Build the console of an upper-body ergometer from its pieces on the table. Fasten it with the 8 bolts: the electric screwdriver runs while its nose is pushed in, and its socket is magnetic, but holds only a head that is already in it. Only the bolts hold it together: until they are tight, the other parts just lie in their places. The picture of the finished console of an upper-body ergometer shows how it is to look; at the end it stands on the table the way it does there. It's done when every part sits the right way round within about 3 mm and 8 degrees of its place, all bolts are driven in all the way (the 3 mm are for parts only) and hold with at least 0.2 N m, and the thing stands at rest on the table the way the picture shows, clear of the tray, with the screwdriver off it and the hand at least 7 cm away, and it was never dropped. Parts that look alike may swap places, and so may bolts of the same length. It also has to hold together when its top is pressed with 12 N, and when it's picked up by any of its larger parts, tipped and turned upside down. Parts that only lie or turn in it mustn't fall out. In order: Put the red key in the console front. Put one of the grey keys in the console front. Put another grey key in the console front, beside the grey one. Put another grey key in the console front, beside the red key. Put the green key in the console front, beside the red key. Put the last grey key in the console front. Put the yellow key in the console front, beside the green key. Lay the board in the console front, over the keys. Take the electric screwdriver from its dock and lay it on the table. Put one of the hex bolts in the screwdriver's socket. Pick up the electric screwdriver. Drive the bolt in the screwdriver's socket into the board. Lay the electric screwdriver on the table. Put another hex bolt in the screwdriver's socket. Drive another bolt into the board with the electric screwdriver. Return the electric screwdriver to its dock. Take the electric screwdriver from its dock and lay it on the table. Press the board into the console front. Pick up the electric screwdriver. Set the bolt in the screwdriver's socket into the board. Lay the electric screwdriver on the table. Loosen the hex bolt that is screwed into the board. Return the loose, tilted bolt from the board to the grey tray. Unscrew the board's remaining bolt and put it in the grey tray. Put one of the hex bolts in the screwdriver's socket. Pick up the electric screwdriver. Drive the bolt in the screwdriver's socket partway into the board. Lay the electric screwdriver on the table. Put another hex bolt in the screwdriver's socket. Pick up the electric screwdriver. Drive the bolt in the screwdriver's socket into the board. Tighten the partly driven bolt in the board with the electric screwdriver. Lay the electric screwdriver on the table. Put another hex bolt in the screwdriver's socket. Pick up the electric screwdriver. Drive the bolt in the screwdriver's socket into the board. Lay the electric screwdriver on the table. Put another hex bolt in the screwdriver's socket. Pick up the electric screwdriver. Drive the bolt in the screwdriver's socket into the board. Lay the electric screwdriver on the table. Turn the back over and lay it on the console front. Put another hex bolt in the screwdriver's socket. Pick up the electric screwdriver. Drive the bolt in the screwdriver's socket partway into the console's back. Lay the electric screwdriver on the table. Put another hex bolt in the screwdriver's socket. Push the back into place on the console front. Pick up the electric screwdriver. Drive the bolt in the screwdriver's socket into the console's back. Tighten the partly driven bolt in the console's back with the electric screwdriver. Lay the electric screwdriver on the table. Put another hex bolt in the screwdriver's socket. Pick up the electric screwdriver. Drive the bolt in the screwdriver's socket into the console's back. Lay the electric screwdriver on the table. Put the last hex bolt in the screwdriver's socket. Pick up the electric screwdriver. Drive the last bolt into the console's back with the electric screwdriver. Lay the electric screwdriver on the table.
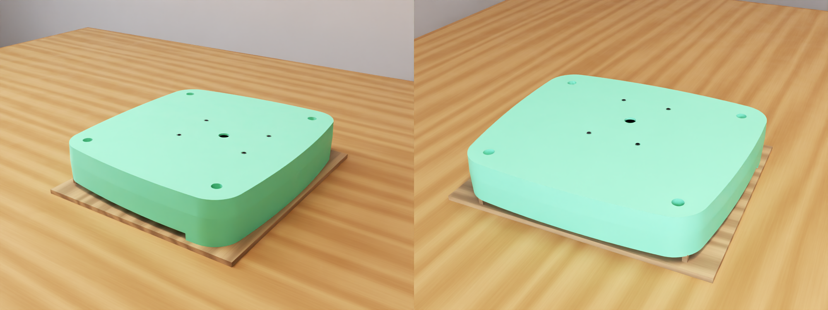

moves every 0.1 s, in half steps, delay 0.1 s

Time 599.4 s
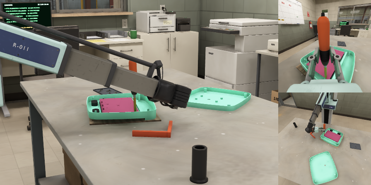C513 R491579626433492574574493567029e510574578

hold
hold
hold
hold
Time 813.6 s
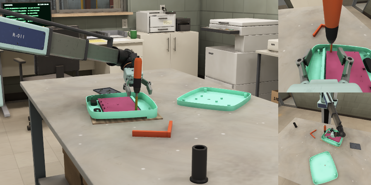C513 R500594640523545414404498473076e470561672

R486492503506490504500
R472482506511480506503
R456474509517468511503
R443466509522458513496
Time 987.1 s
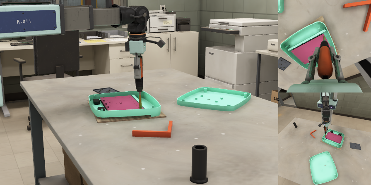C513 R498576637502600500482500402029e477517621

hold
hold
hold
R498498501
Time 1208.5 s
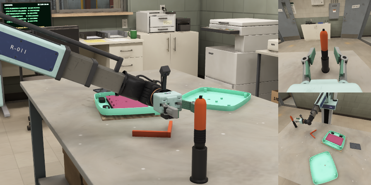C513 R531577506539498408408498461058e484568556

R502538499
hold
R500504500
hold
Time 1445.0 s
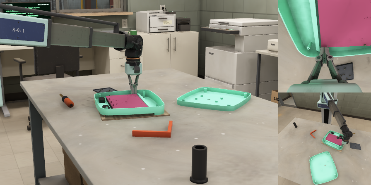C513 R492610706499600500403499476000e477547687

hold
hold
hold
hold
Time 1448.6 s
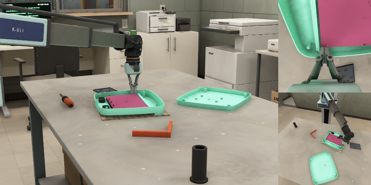C513 R492610706500600494403498476000e477548691

R500518500
R500518500496500500500
hold
hold
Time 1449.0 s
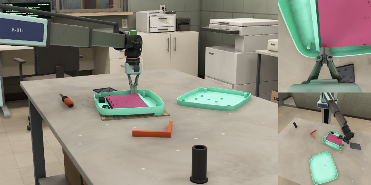C513 R492610706500600494403498476000e477548691

hold
hold
hold
hold
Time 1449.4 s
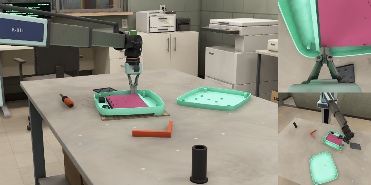C513 R492610706500600494403498476000e477548691

hold
hold
hold
hold
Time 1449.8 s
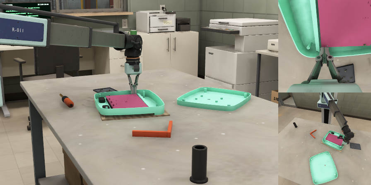C513 R492610706500600494403498476000e477548691

hold
hold
hold
hold
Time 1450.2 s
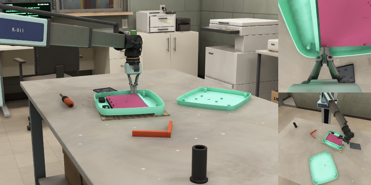C513 R492610706500600494403498476000e477548691

hold
hold
hold
hold
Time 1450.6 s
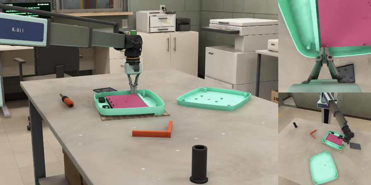C513 R492610706500600494403498476000e477548691

hold
hold
hold
hold
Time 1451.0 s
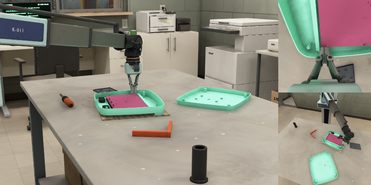C513 R492610706500600494403498476000e477548691

hold
hold
hold
hold
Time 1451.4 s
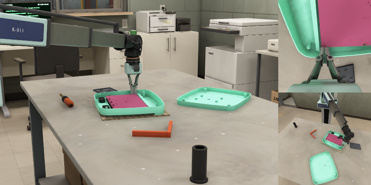C513 R492610706500600494403498476000e477548691

hold
hold
hold
hold
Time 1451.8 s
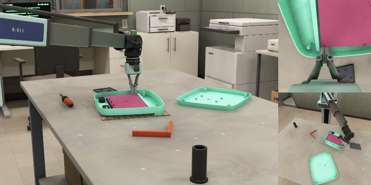C513 R492610706500600494403498476000e477548691

hold
hold
hold
hold
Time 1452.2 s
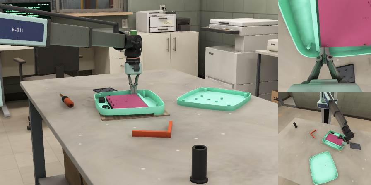C513 R492610706500600494403498476000e477548691

hold
hold
hold
hold
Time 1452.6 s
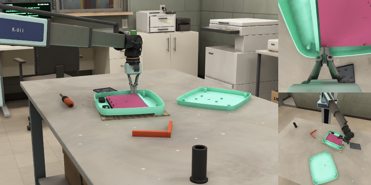C513 R492610706500600494403498476000e477548691

hold
R500516500
R500516500496500500500
R500518500493500498500
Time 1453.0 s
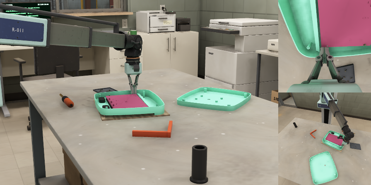C513 R492610706500600494403498476000e477548691

hold
R500518500491500499500
hold
hold
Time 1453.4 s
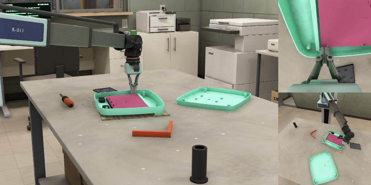C513 R492610706500600494403498476000e477548691

R500516500
hold
R500518500
hold
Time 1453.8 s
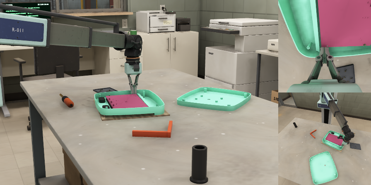C513 R492610706500600493403498476000e477548691

hold
hold
hold
hold
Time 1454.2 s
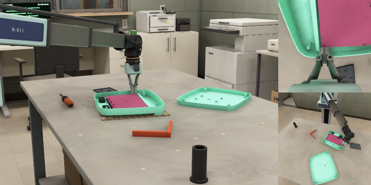C513 R492610706500600493403498476000e477548691

hold
hold
hold
hold
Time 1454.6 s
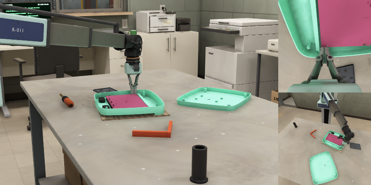C513 R492610706500600493403498476000e477548691

hold
hold
hold
hold
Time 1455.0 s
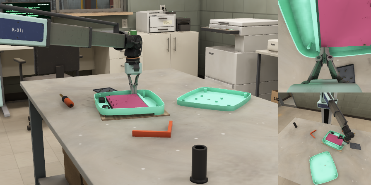C513 R492610706500600493403498476000e477548691

hold
hold
R500518500491502499500
hold
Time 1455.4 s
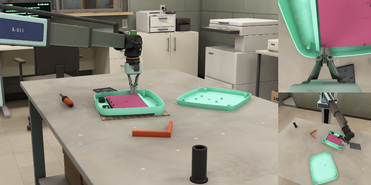C513 R492610706500600493403498476000e477548691

R500518500489502498500
hold
hold
R500518500487502499500
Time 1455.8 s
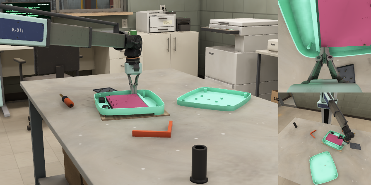C513 R492610706500600493403498476000e477548692

hold
hold
hold
hold
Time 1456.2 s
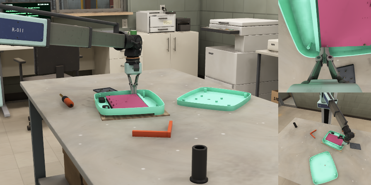C513 R492610706500600492403498476000e477548692

hold
hold
hold
hold
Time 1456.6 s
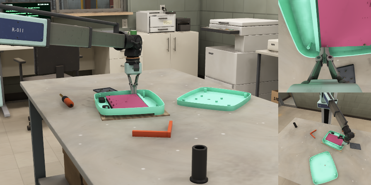C513 R492610706500600492403498476000e477548692

hold
hold
hold
hold
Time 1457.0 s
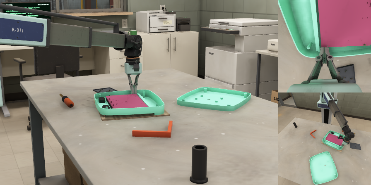C513 R492610706500600492403498476000e477548692

hold
hold
hold
hold
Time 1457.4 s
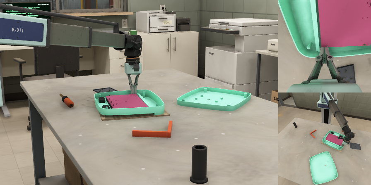C513 R492610706500600492403498476000e477548692

hold
hold
hold
hold
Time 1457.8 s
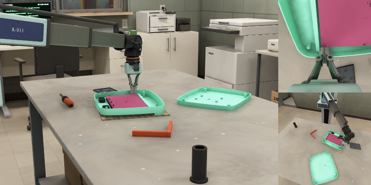C513 R492610706500600492403498476000e477548692

hold
hold
hold
hold
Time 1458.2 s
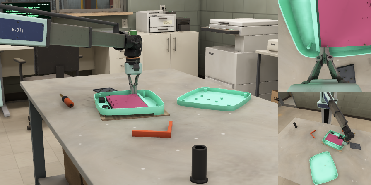C513 R492610706500600492403498476000e477548692

hold
hold
hold
hold
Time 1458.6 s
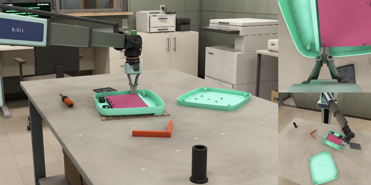C513 R492610706500600492403498476000e477548692

hold
R500518500489500498500
hold
hold
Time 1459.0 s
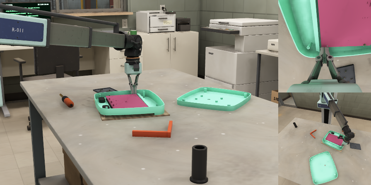C513 R492610706500600492403498476000e476548692

hold
hold
hold
hold
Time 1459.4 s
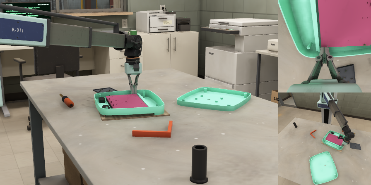C513 R492610706500600492403498476000e477548692

hold
hold
hold
hold
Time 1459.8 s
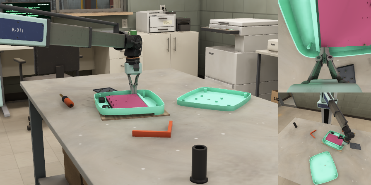C513 R492610706500600492403498476000e476548692

hold
hold
hold
hold
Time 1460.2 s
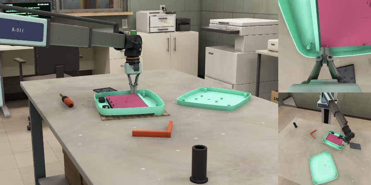C513 R492610706500600492403498476000e477548692

hold
R500518500486500497500
R500516500
hold
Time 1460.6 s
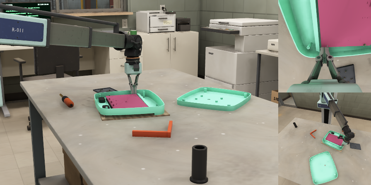C513 R492610706500600492403498476000e476548692

R500516500486500497500
hold
hold
R500512500
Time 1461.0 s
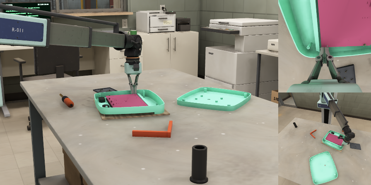C513 R492610707500600491403498476000e476548693

hold
R502514499
R502516499
hold
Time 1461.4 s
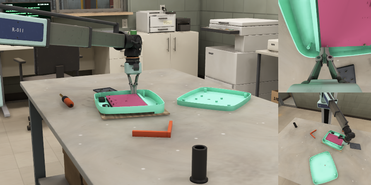C513 R492610707500600490403498476000e476548693

hold
hold
hold
hold
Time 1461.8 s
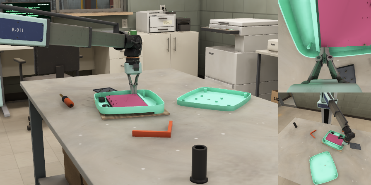C513 R492610707500600490403498476000e476548693

hold
hold
hold
hold
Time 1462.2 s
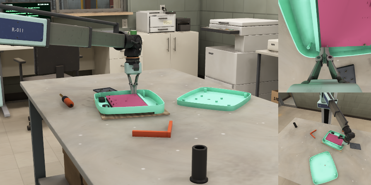C513 R492610707500600490403498476000e476548693

hold
hold
hold
hold
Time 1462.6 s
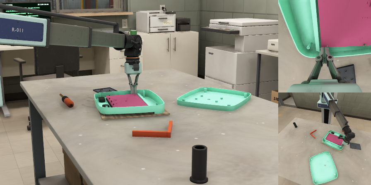C513 R492610707500600490403498476000e476548693

hold
hold
hold
hold
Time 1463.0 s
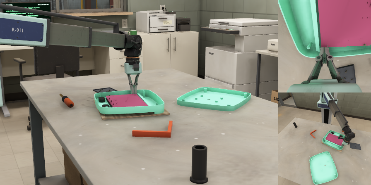C513 R492610707500600490403498476000e476548693

hold
hold
hold
hold
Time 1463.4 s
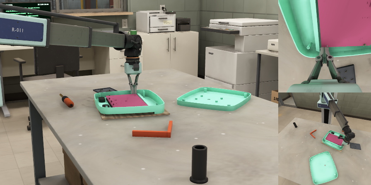C513 R492610707500600490403498476000e476548693

hold
hold
hold
hold
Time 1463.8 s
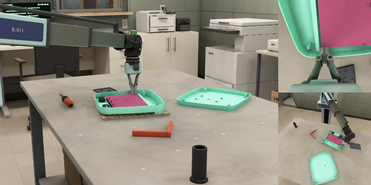C513 R492610707500600490403498476000e476548693

hold
hold
hold
hold
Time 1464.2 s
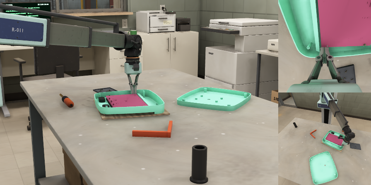C513 R492610707500600490403498476000e476548693

hold
hold
hold
hold
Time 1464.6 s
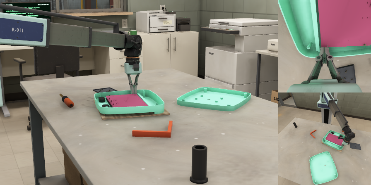C513 R492610707500600490403498476000e476548693

hold
hold
hold
hold
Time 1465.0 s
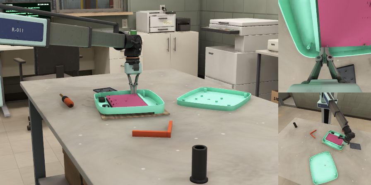C513 R492610707500600490403498476000e476548693

hold
hold
hold
hold
